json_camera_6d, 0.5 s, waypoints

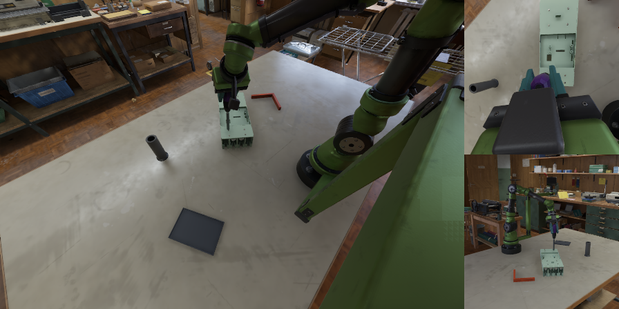R -20 -198 522, -17 11 98, 96 -20 19, 31. Camera 536, 0 -58 -81
{"arm": {"position": [-0.020, -0.198, 0.522], "rotation": [-0.213, -0.975, 0.069, 0.963, -0.197, 0.186], "gripper": 0.031}}

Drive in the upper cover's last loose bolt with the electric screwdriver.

{"arm": {"position": [-0.019, -0.193, 0.527], "rotation": [-0.212, -0.973, 0.087, 0.963, -0.193, 0.188], "gripper": 0.000}}
